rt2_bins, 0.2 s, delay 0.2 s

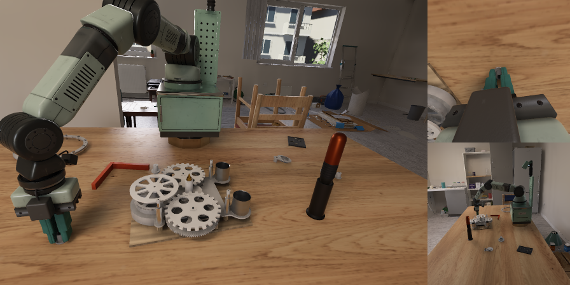R 543 -299 778, 0 0 -100, 10 -99 0, 13. Camera 930 -52 1158, -90 16 -40, 15 99 6

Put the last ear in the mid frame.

0 128 132 151 128 128 131 255
